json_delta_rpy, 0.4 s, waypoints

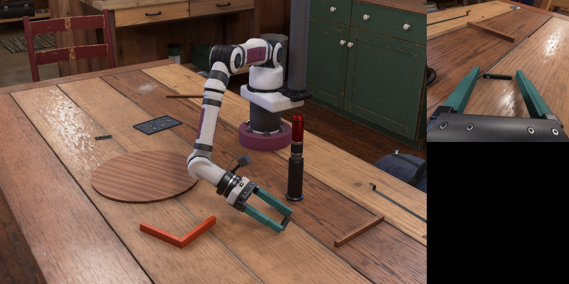R 251 430 775, -53 74 -42, 81 58 0, 70. Camera 964 1347 1509, -45 -79 -41, -86 50 -2

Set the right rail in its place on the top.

{"arm": {"position": {"x": -3.4, "y": 2.4, "z": 4.5}, "rotation": {"roll": -22.5, "pitch": -15.1, "yaw": 3.4}}}
